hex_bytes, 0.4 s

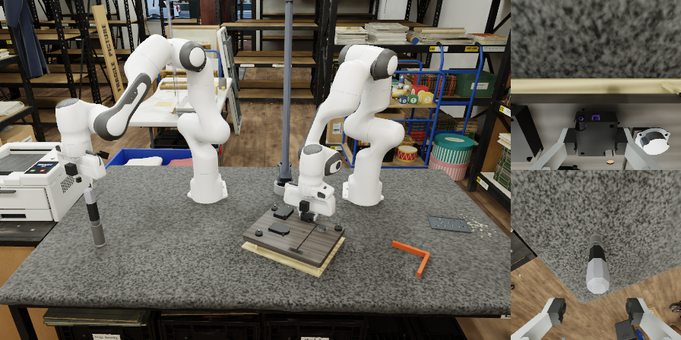R -594 610 1169, 1 100 -1, 86 -1 -50, 65. L 203 798 1241, 0 100 0, 85 0 -53, 37. Camera 879, 0 44 90, 100 0 0

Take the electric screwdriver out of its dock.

8008008008008008002E980A80584C800800800FED
